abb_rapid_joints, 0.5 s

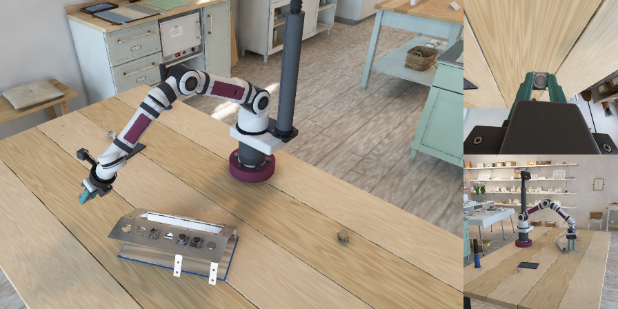R joints 7 55 74 -65 56 -83, 536 -201 91, 16 -59 -79, 99 12 10, 24. Camera 838 678 850, -59 -55 -59, -68 73 0
MoveAbsJ [6.6,55.2,73.6,-65.2,55.7,-82.9], vmax, fine, tool0;
g_MoveTo 23.6;

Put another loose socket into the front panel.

MoveAbsJ [10.4,50.4,59.5,-34.7,74.8,-94.6], vmax, fine, tool0;
g_MoveTo 13.7;
